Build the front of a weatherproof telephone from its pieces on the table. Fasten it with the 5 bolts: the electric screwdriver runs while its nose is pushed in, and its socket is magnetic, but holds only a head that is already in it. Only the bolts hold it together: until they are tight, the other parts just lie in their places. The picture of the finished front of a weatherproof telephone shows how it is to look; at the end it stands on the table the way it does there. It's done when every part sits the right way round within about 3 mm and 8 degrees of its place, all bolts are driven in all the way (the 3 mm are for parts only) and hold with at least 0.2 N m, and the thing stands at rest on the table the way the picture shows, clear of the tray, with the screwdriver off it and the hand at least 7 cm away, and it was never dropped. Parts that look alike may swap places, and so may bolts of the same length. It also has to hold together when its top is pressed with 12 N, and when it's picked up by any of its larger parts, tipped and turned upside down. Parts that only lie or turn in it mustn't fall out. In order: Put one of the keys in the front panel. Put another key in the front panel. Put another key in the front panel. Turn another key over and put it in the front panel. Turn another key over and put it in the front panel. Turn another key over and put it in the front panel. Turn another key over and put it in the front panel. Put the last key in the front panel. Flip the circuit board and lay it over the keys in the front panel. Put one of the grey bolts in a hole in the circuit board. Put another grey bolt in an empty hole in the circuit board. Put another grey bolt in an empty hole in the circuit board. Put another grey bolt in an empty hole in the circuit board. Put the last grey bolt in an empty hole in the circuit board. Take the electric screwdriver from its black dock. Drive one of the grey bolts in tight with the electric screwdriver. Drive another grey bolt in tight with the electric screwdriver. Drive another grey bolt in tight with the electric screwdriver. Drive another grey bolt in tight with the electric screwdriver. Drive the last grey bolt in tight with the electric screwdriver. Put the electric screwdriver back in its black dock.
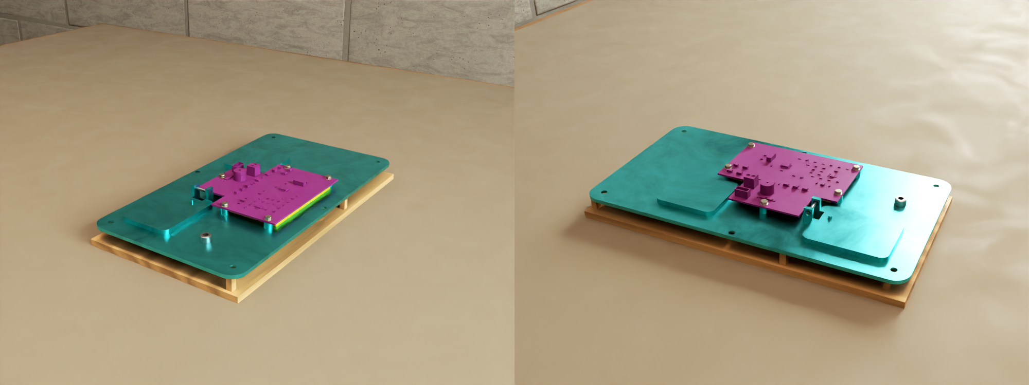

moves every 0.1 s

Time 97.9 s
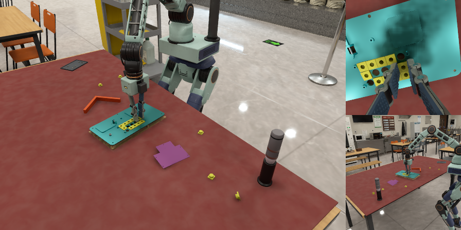C534 R462655481499600499568501574018e475530547

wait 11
R500501500
R500502500
R499503501
R499502501
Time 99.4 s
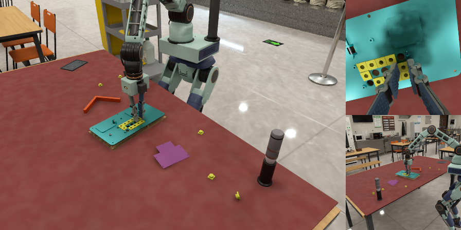C534 R462656481499600499568502574018e475530547

R499502500
R500502501
hold
R499502501
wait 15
R499501501
R499501501501500500515
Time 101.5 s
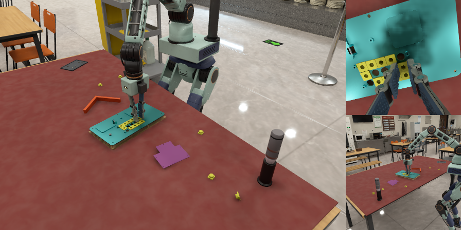C534 R462656481499600499568502574018e475530547

R499501501501500500505
hold
hold
R500500500
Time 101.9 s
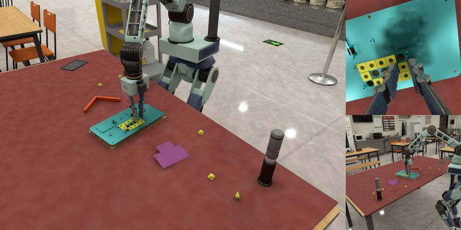C534 R462656481499600499568501574023e475531547

R500494501
R500488500
R501486500
R501489500
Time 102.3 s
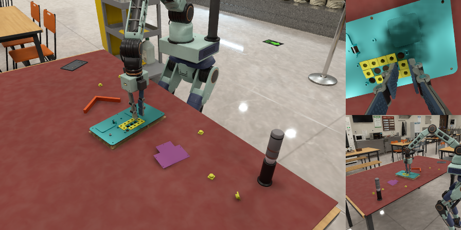C534 R462652482499600499568501574024e476528549

R501494500
hold
R500500500
hold
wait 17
